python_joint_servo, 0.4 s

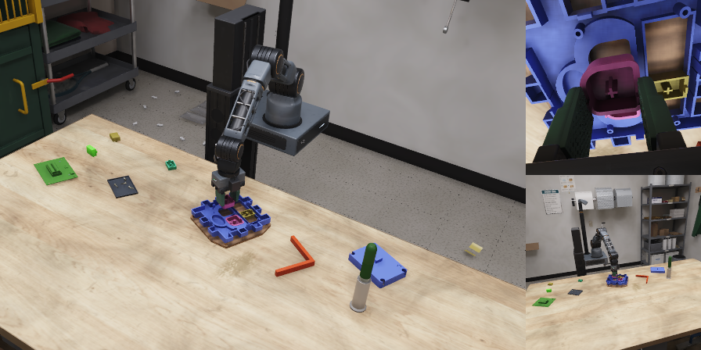R joints 80 50 79 0 52 125, 159 -538 846, 0 1 -100, 42 91 1, 42. Torso joints 480. Base. Camera 975 -1846 1964, -39 74 -55, 86 51 8
arm.servo_j([1.389, 0.874, 1.375, -0.001, 0.902, 2.187])
arm.gripper.move(0.042)
torso.move(0.480)
base.move(0.000, 0.000, 0.000)

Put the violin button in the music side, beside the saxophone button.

arm.servo_j([1.389, 0.895, 1.368, -0.001, 0.887, 2.188])
arm.gripper.move(0.032)
